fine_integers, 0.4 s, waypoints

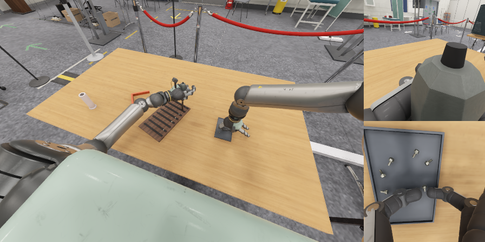R 565 -107 5, 14 -9 -99, 15 -98 11, 6, tips 0 -13 129, 23 101 131, 0 11 130, -23 103 129. L 676 157 168, 75 -66 -1, -66 -75 0, 0, tips 0 -5 136, 23 33 50, 0 16 76, -23 33 49. Base. Head 20 55. Camera 122 26 636, 54 20 -82, 35 -94 0
56542,-10705,533,30208,2339,1985,596,0,-1283,12867,2303,10086,13079,0,1083,13018,-2303,10276,12900,67569,15696,16782,18137,-6880,17879,0,0,-463,13638,2303,3272,4982,0,1590,7560,-2303,3327,4923,0,0,0,3540,9589

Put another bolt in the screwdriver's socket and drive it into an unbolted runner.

56553,-10720,515,30207,2342,1976,632,0,-1310,12879,2303,10261,12914,0,1021,13013,-2303,10269,12908,67532,15651,15254,18120,-6826,17867,0,0,-1782,12951,2003,-1233,2109,300,-1049,1982,-2003,-1377,1951,-12,16,1,3538,9589
